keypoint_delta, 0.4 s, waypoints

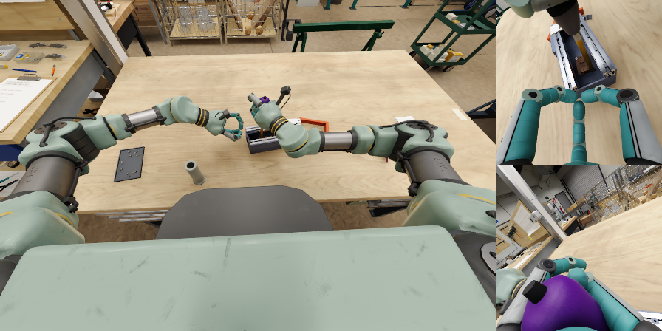R 6 390 488, -54 4 84, 39 90 21, 12, tips 0 3 135, -13 -8 57, 19 -13 85. L -29 511 444, 80 58 14, 22 -7 -97, 8, tips 0 12 133, 10 -6 133, -10 -6 132. Base. Camera 580, 0 87 49, 100 0 0

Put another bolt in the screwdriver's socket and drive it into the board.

R502502503490512491481491487t500503499i528521464m460513436 L500500500499500504501500495t500499500i500501500m500500500 B500500500
